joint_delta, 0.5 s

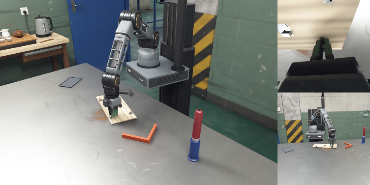R joints -39 51 89 0 40 34, 453 321 792, 0 -1 -100, -10 99 -1, 11. Torso joints 480. Base. Camera 825 1337 1477, -40 -79 -47, -89 46 -2

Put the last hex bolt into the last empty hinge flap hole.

R500476505500519500501 B500500500
